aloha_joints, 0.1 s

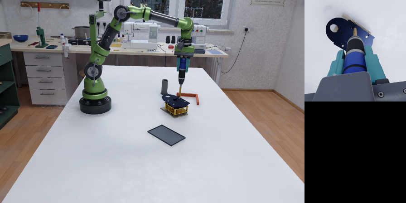R joints -5 23 -9 79 -24 93 -107, 456 -10 233, -1 0 -100, 97 -26 -1, 34. Camera 222 -1189 571, 7 91 -41, 100 -5 4
[-0.085, 0.409, -0.151, 1.379, -0.423, 1.631, -1.863, 0.37]

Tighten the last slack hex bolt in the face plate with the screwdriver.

[-0.085, 0.410, -0.151, 1.381, -0.422, 1.627, -1.861, 0.00]
